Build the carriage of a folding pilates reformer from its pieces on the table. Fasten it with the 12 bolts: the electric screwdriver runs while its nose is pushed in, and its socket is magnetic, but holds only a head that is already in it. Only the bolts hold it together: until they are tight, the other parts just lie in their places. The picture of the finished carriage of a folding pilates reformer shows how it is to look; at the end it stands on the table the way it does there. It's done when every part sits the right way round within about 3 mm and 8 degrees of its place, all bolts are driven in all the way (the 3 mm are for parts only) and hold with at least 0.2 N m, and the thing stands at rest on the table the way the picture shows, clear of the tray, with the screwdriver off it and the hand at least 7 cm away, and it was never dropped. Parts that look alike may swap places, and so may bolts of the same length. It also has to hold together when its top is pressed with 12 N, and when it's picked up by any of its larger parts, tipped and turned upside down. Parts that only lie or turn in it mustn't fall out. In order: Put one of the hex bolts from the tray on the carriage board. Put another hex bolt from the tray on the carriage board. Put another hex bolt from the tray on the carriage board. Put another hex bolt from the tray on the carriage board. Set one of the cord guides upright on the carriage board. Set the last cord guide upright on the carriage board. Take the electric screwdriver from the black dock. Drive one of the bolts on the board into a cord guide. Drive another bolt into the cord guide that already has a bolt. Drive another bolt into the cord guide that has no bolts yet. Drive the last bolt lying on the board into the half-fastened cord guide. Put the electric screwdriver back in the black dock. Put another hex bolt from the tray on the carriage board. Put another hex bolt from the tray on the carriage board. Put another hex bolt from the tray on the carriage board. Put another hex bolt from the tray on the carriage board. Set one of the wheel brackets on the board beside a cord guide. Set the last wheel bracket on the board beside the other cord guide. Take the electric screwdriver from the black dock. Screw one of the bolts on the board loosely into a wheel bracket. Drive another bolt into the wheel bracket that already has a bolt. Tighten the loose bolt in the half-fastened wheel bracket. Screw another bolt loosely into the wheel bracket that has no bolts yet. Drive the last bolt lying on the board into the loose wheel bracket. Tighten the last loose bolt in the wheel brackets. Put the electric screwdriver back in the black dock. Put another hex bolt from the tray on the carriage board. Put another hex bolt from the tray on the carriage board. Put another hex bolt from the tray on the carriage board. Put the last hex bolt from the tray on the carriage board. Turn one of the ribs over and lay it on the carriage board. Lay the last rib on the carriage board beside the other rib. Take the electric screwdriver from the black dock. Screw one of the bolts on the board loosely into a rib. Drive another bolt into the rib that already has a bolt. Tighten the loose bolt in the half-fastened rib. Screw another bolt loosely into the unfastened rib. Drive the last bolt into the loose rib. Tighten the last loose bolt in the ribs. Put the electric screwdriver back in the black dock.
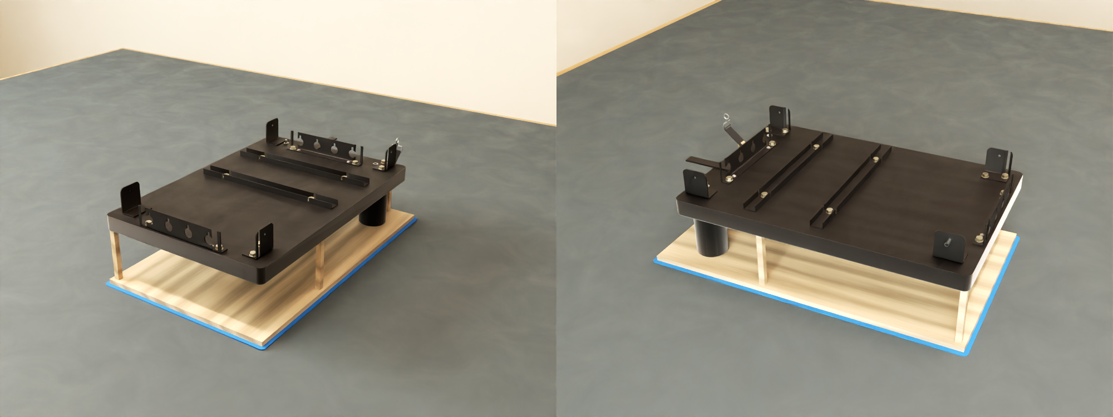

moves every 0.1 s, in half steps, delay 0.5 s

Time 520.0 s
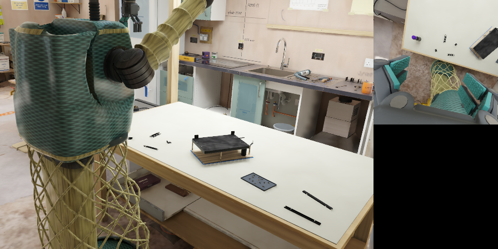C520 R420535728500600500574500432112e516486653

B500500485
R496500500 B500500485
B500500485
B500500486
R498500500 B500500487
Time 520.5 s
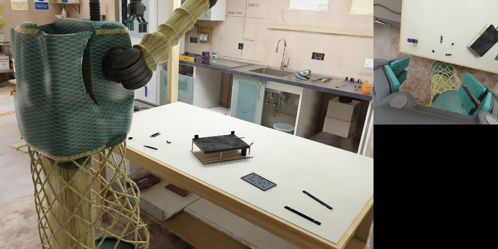C520 R428535726500600500569500428112e519486646

R496500502 B500500487
B500500487
B500500488
R498498500 B500500489
R496500500500498500500 B500500489
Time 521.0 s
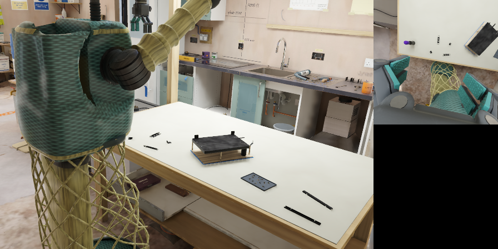C520 R435535724500600500566500424112e522486640

B500500490
R498500502 B500500490
R498498502 B500500491
R498500500 B500500491
R496500500 B500500492
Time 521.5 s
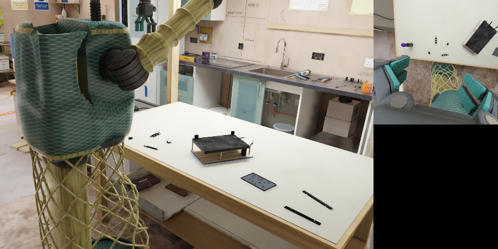C520 R441535722500600500562500422112e523486634

B500500492
B500500493
R498500500 B500500494
R496500500 B500500494
R496500502500498500500 B500500494
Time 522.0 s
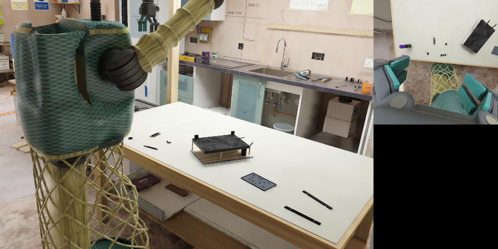C520 R445535721500600500560500420112e524486630

B500500495
R498500500 B500500496
R496500500 B500500496
B500500497
R496500502 B500500498
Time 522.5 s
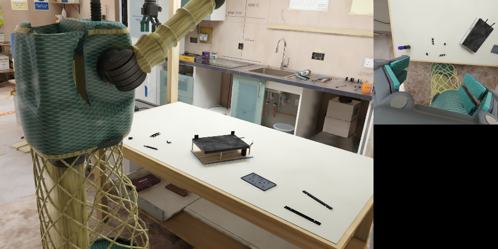C520 R448535720500600500558500418112e525486627

B500500498
R498500502
R498498500 B500500499
R496498500500498500500
hold
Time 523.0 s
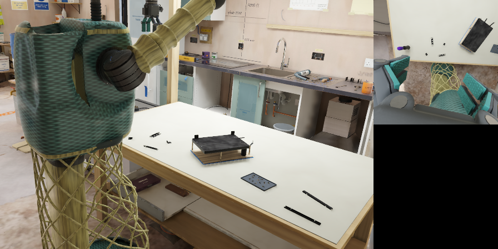C520 R449535719500600500557500418112e525486626

hold
hold
hold
hold
hold
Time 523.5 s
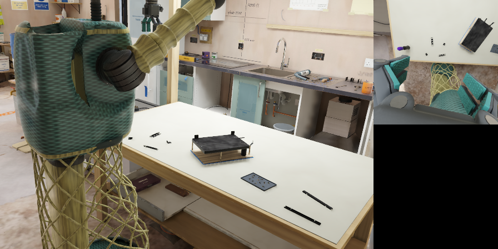C520 R449535719500600500558500418112e525486626

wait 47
R502502498500502500500
R508510492500508500500
R520520484500516500492
R536534470500526500500
R547546459500534498488
R555554451500542498500
R557560447500548500493
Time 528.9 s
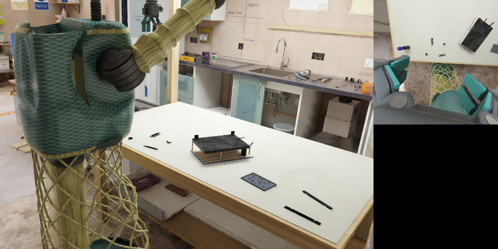C520 R449536719500600500555500417112e526486625

R559562445500548500500
R561560445500548498494
R561558447500548498500
R559556447500548498494
R557556447498546498500
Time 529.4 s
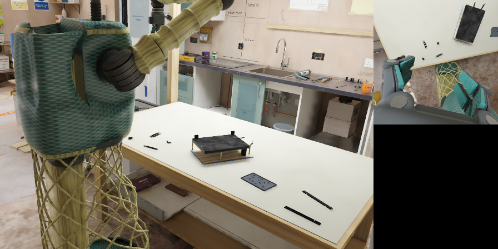C520 R462549707501600501523500403088e536487612

R557558447498546500494
R559558447500548500500
R561558447500548498494
R559560447498548498500
R559560447498548500493
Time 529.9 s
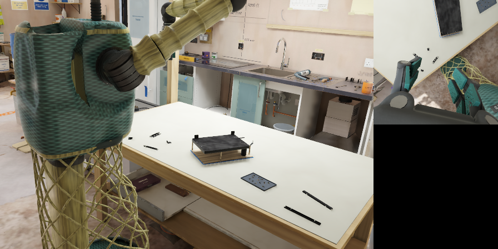C520 R479566692502600500478501403074e544488594

R559558449500548500500
R561558451500548498494
R561560449498548498500
R559560451498548500495
R557560449498548500500
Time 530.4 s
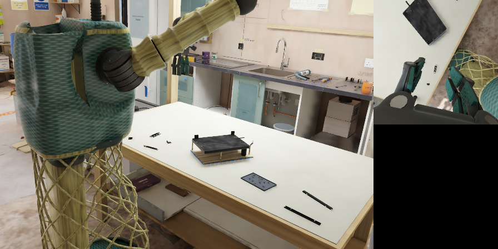C520 R495583677502600499436500423050e551491577

R557562447498548498495
R557560449498546498500
R557558449498546498496
R557558447498548498500
R557560447498548500495e515534446
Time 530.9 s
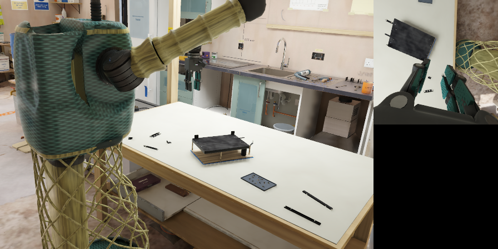C520 R512600663501600497408500460038e556496563

R559558447498548500500
R559556449498548498496
R557558449498548498500
R557560449498548500497
R561562449498548500500
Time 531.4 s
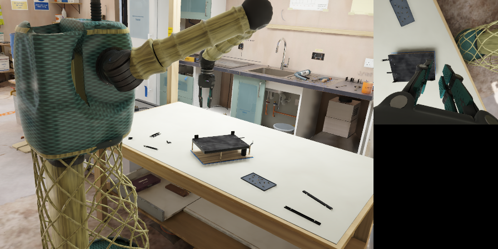C520 R528617648499600495400499505021e560504549

R561562449498546500500
R559562451498546500500e507542456
R559562451498548500500
R559562449498548502500
R559560449498548502503
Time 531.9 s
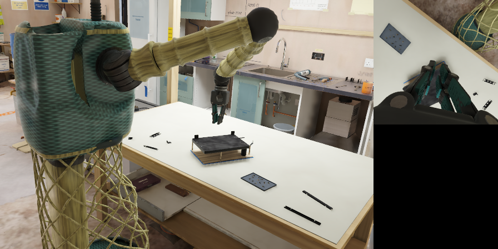C520 R545634633496600495413499550013e562513535

R559562449498548502500
R559560449498548502495
R557558449498548502500
R553556451498546502500
R547552455498540502500
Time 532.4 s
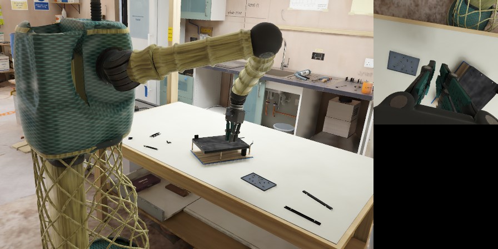C520 R562651619492600496445499583017e564524524

R540542463498534500500
R528528476498524500500
R516516486500512500500
R508506494
hold
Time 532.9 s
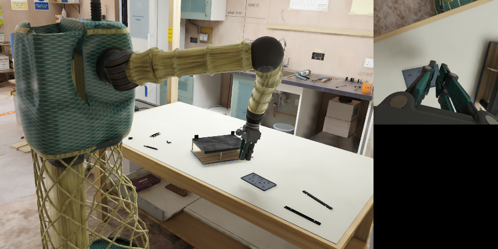C520 R577668605487599499485500599012e563534516

R498498502
hold
R498498502500502500500
hold
hold
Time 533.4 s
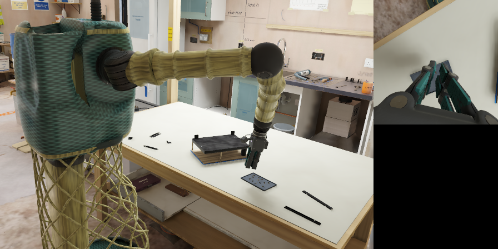C520 R581672601486599500497500600012e563537514

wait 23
R500504500498500502500
R502508498498500508500
R506518496500502520500
R512532492500504530500
R512544488500506534500
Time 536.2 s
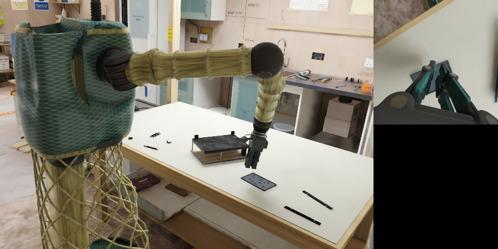C520 R581672601486599500498500600012e563536514

R512544490500506532500
R508534494500504524500
R502522498500502512500
R500512500500500504500
R500506500
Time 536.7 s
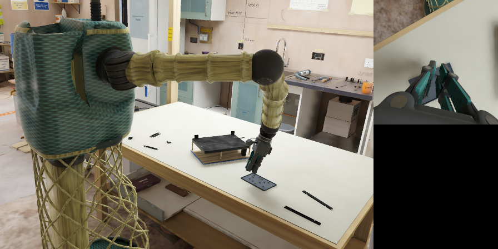C520 R583679599466594500501500600012e566546517

hold
hold
hold
hold
R498498500
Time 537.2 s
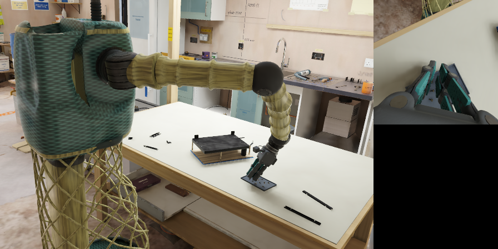C520 R585685598455589501502500600012e567553520

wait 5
R500500502500502504500
R502504502500502508500
R506508500500504514500
R508512500500506520500
R506514500502504518500
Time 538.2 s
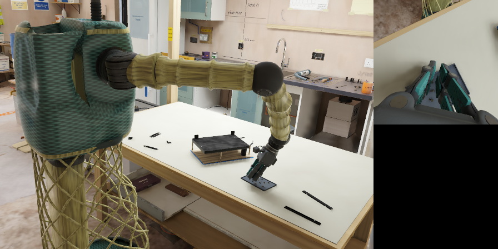C520 R585685598455589501502500600012e567553520

R504514500502504514500
R502512500500502508500
R500510500
R500506502
R500504500
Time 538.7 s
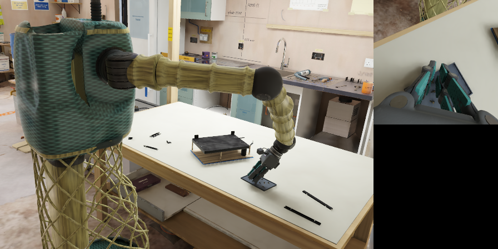C520 R586688598443582503506500600012e568559523

hold
hold
hold
hold
hold
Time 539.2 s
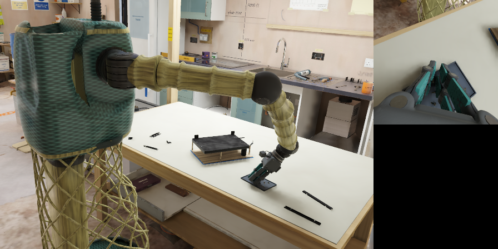C520 R587690598440580504507500600012e568562525

hold
hold
hold
R502502500
R504500500
hold
hold
R500500500500500500494
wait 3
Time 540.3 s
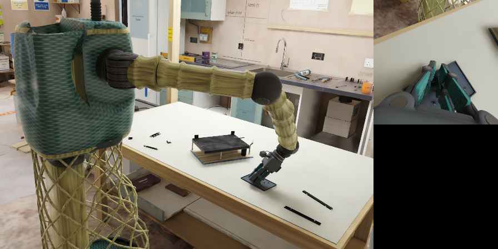C520 R587690598440580504507500600012e569562525

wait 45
R498498502
R498496502
R498490500
R500486500
R498480504500500498500
R494476510500496496500
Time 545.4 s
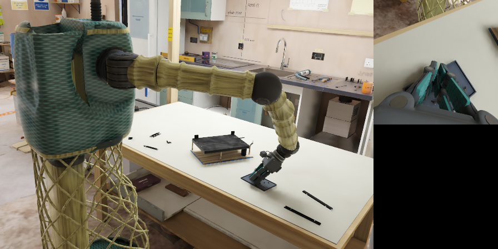C520 R587690598440580504507500600006e569562525

R484474526500488490500
R473474546500480484500
R463472564502472478500
R455472577502468474500
R453470583504464474500
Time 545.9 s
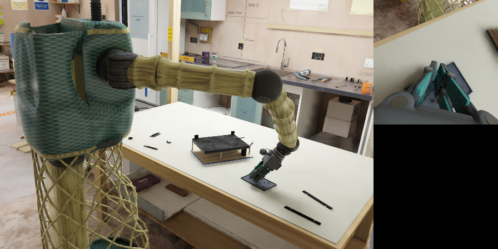C520 R587686599441581503505500600006e568559524

R455470585506462474500
R453470587508464476500
R449468587508464480500e501466566
R449470589508462482500
R453474589510462484500
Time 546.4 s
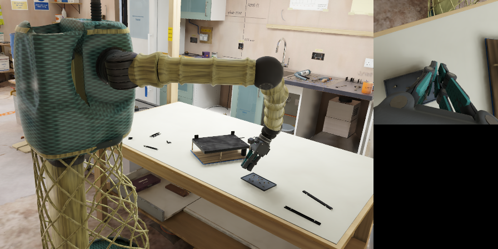C520 R577678617460591492478500598006e570547535

R453474587512464486500
R453474583514464486500
R455476577514466486500
R457486569512470488500
R469500552508478492500
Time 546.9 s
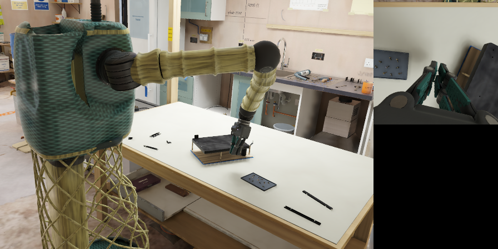C520 R564670641483598489445500584006e570537555

R480512534506486496500
R492518516504494498500
R498516504
R498510498
hold
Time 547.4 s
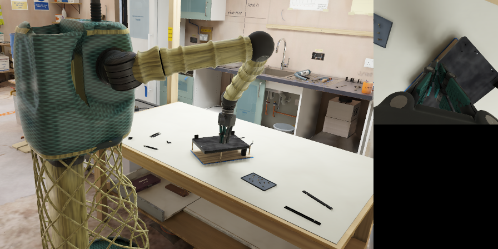C520 R553666661497600496423500564006e568532572

R500500500
hold
hold
hold
hold
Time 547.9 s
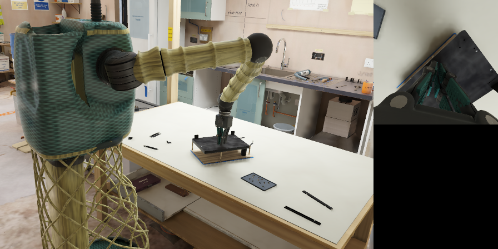C520 R552669663498600498421500562006e568534574

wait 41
R506502504
R512504508
R510508510
R504510508
R500510504
R500508502
R500508500
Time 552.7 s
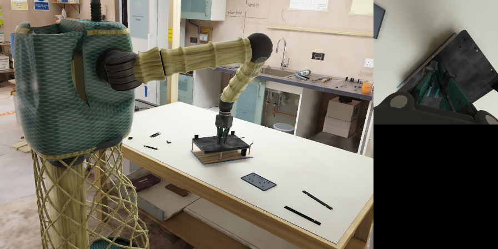C520 R553670664498600498421500562006e568534575

R500506500
R500504500
R500502500
R500502500
R500502500
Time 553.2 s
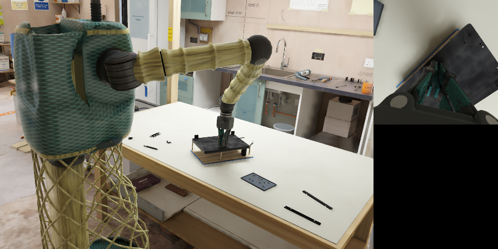C520 R554672665498600498421500562006e569536576

R500502500
hold
hold
hold
hold
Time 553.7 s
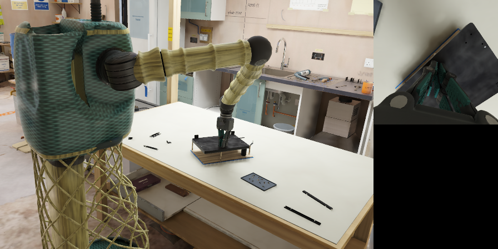C520 R554673665498600498421500562006e569537576

hold
R500500500500500500506
hold
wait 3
R498496500
R498492500
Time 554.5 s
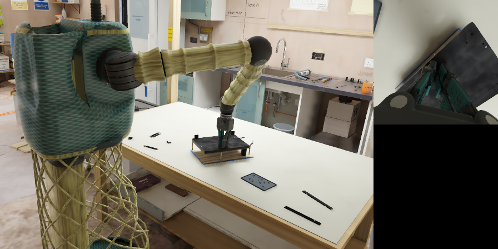C520 R554674665498600498421500562012e569537576

R496484496
R492478492
R490478490
R492482492
R496488496
R498496498
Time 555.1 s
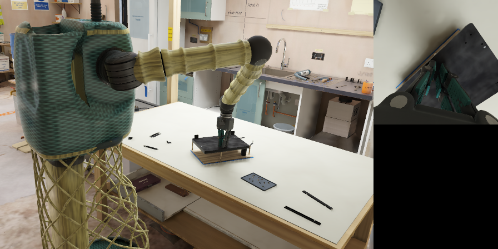C520 R554672664498600498421500562012e569536575

hold
hold
hold
hold
hold
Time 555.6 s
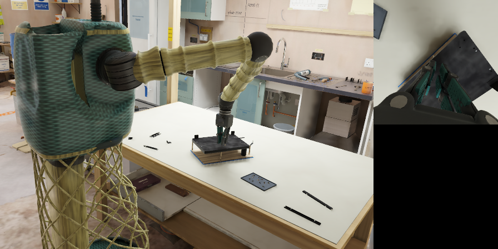C520 R552668663498600498421500562012e568533573

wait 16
R502500494498496500500
R508504486498490500500
R518506474498482502500
R527506456494472502500
R537508442492464502500
R545510429492456504500
R551514423490452504500
R553516419490452502500
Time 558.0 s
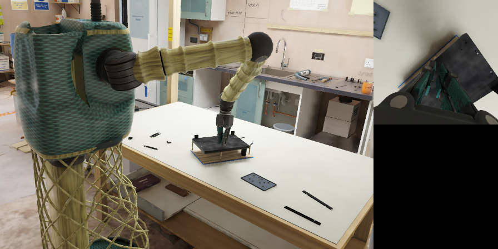C520 R554669660498600496418500557012e569533571

R551516421490452500500
R551516419490452500500
R551516421490454498500
R551516421488452498500
R549512425486452496500
